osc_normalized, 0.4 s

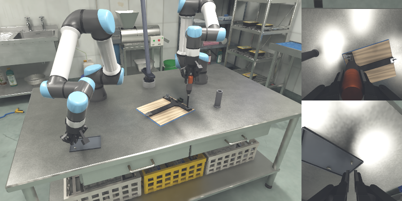R 578 -590 54, -36 -19 -91, 47 -88 0, 11. L 458 90 217, 2 -1 -100, 0 -100 1, 35. Camera 1451 -522 700, -82 31 -48, 35 94 0

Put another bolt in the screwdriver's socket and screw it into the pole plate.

[0.000, 0.000, 0.000, 0.000, 0.000, 0.000, 0.74, 0.005, -0.002, -0.004, 0.000, 0.000, 0.000, 0.99]
